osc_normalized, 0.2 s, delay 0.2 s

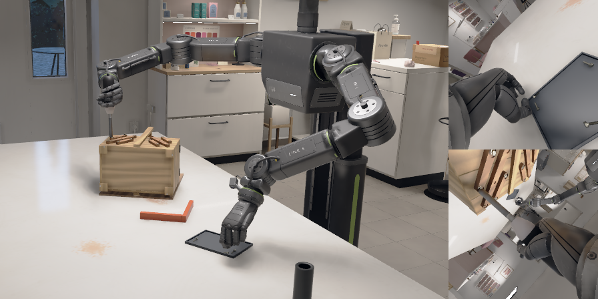R 642 -224 288, 78 59 -21, -62 76 -17, 0, tips 14 39 102, 17 47 104, 5 28 97, -11 39 103, -24 40 91. L 493 354 25, 0 0 -100, -90 -44 0, 3, tips 14 -28 90, 15 -51 92, 6 -36 62, -9 -34 56, -18 -33 50. Base. Camera 1152 1484 622, -47 -84 -26, -88 48 4

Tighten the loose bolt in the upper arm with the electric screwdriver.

[0.000, -0.001, 0.020, 0.000, 0.000, 0.000, 1.00, 0.000, 0.000, 0.000, 0.000, 0.000, 0.000, 0.000, 0.000, 0.000, 0.000, 0.000, 0.000, 0.000, 0.000, 0.000, 0.000, 0.000, 0.000, 0.000, 0.000, 0.000, 0.92, 0.000, 0.000, 0.000, 0.000, 0.000, 0.000, 0.000, 0.000, 0.000, 0.000, 0.000, 0.000, 0.000, 0.000, 0.000, 0.000, 0.000, 0.000]
